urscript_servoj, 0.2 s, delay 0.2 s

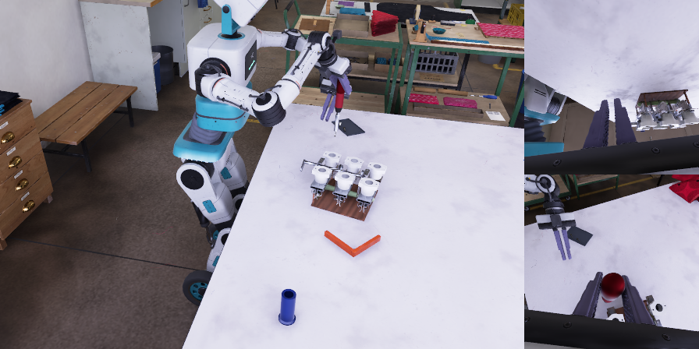R joints 91 42 -62 108 91 -80 14, 502 -67 366, 37 49 -79, 80 -60 0, 34. L joints 70 56 -83 87 -49 72 96, 439 161 131, -21 -74 -64, 97 -22 -6, 11. Torso joints 351. Base. Camera 501 -1699 1041, -15 82 -55, 98 19 2
servoj([1.5951, 0.7323, -1.0826, 1.8837, 1.5905, -1.3967, 0.2450]) # right
rq_move(187) # right
servoj([1.2225, 0.9730, -1.4443, 1.5107, -0.8614, 1.2549, 1.6808]) # left
rq_move(233) # left
set_torso([0.351])
set_base([0.000, 0.000, 0.0000])

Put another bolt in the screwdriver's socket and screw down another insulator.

servoj([1.5450, 0.7355, -1.0746, 1.6059, 1.5887, -1.3834, -0.0332]) # right
rq_move(255) # right
servoj([1.3243, 0.9741, -1.5397, 1.4266, -1.1466, 1.3149, 1.7852]) # left
set_base([0.000, 0.000, 0.0003])
